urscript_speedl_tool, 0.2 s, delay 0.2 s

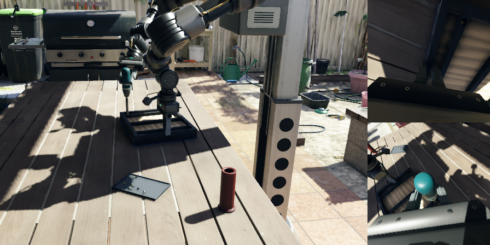R -239 351 1475, -17 62 -76, -98 -1 21, 36. L -57 498 1273, 0 100 0, -35 0 94, 13. Base. Camera 543, 1 34 94, 100 -2 0

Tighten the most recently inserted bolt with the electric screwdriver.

speedl(in_tool([0.002, 0.000, -0.002, 0.00, 0.00, 0.00]), a=5) # right
rq_move(254) # right
speedl(in_tool([0.000, 0.000, 0.000, 0.00, 0.00, 0.00]), a=5) # left
rq_move(255) # left
set_base([0.000, 0.000, 0.00])
